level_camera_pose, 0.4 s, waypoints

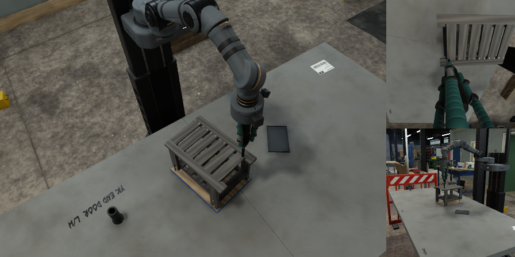R 103 909 629, 0 100 0, -100 0 7, 37. Base. Camera 1242, -7 80 60, 100 8 0
R526727407500600500400500507037 B500500500

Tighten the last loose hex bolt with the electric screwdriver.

R526728407500600500400500508020
